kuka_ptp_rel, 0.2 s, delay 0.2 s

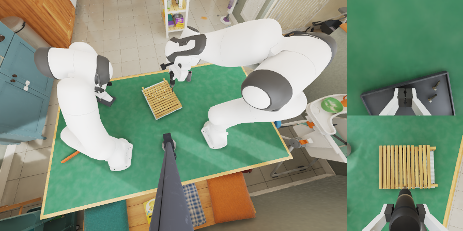R joints 0 -17 28 147 42 51 -106, 420 -112 264, -10 39 -91, 97 25 0, 36. L joints 36 36 -40 135 77 31 -122, 525 440 19, 11 -15 -98, -80 -60 0, 2. Camera -105 -12 887, 35 -7 -93, -21 -98 0

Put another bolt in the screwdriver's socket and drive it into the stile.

R: PTP_REL {A1 0.02, A2 0.07, A3 0.02, A4 0.01, A5 0.02, A6 -0.08, A7 -0.01}
R: GRIP(0.0)
L: GRIP(3.2)
